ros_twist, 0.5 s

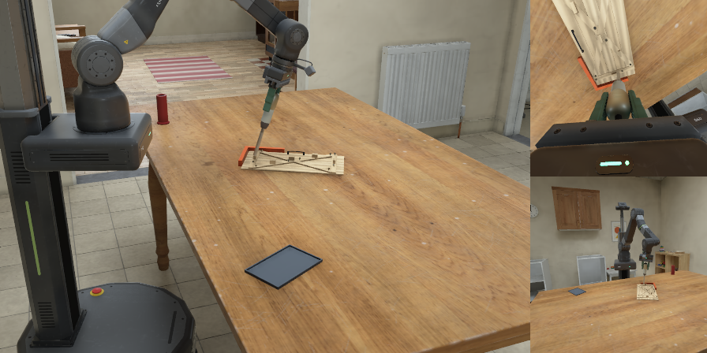R 522 150 945, -30 -2 -96, -34 -93 12, 34. Base. Camera 452 -1508 1420, 3 92 -39, 100 -3 0

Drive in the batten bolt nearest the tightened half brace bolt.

twist: {linear: {x: -0.059, y: 0.122, z: 0.022}, angular: {x: 0.04, y: -0.52, z: 0.00}}
gripper: {position: 0.001}
cmd_vel: {linear: {x: 0.000, y: 0.000}, angular: {z: 0.000}}
